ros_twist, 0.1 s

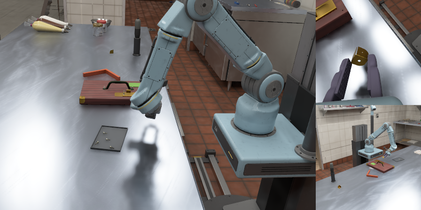R 424 -53 46, -29 -75 -60, -93 37 -1, 30. Base. Camera 582 1025 586, -14 -89 -43, -99 12 7

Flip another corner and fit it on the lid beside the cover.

twist: {linear: {x: 0.014, y: -0.031, z: 0.042}, angular: {x: 0.28, y: -0.15, z: -0.69}}
gripper: {position: 0.024}
cmd_vel: {linear: {x: 0.000, y: 0.000}, angular: {z: 0.00}}
